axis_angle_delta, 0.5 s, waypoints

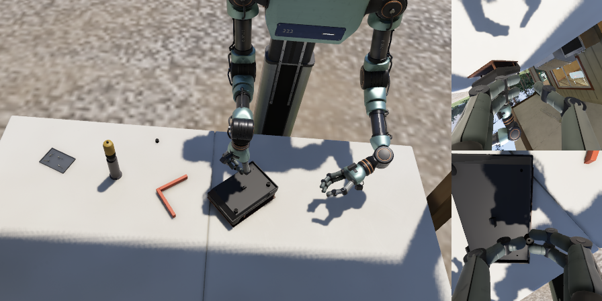R 430 -213 867, 0 1 -100, -71 -71 -1, 4, tips 0 -10 129, 12 12 131, -12 10 130. L 504 117 880, 46 -83 -32, 83 28 47, 23, tips 0 21 145, 12 -19 146, -12 -19 146. Base. Camera 1294 -316 2164, -59 4 -81, -4 100 7

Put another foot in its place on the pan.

right position: -0.4 0.9 0.4; rotation: -0.90 -0.44 0.03 0.6; gripper: 0.0; thumb: 0.0 0.4 -0.2; index: 0.0 -0.4 -0.2; middle: 0.0 -0.2 -0.1
left position: -0.4 0.9 0.1; rotation: -0.90 -0.42 -0.04 0.5; gripper: 2.3; thumb: 0.0 -0.1 0.0; index: 0.0 0.1 0.0; middle: 0.0 0.0 0.0
base: -3.6 7.2 0.1
